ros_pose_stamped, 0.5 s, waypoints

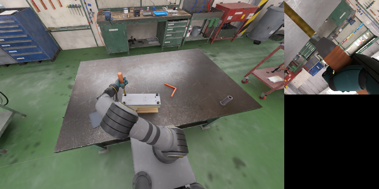R 501 141 1063, 22 -97 -7, 97 22 -3, 0, tips 30 55 86, 16 30 59, 4 29 58. Base. Camera 11 145 1543, 58 -12 -80, -20 -98 0
pose: {position: {x: 0.5010, y: 0.1409, z: 1.0630}, orientation: {x: 0.447, y: 0.578, z: -0.434, w: 0.527}}
gripper: {position: 0.0000}
thumb: {thumb_x: 0.0297, thumb_y: 0.0548, thumb_z: 0.0856}
index: {index_x: 0.0163, index_y: 0.0301, index_z: 0.0592}
middle: {middle_x: 0.0045, middle_y: 0.0295, middle_z: 0.0584}
base: {forward: 0.0000, left: 0.0000, turn_left: 0.000}

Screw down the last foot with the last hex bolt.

pose: {position: {x: 0.4999, y: 0.1419, z: 1.0615}, orientation: {x: 0.446, y: 0.577, z: -0.435, w: 0.528}}
thumb: {thumb_x: 0.0283, thumb_y: 0.0587, thumb_z: 0.0826}
index: {index_x: 0.0179, index_y: 0.0381, index_z: 0.0463}
middle: {middle_x: 0.0043, middle_y: 0.0396, middle_z: 0.0466}
base: {forward: 0.0000, left: 0.0002, turn_left: 0.000}
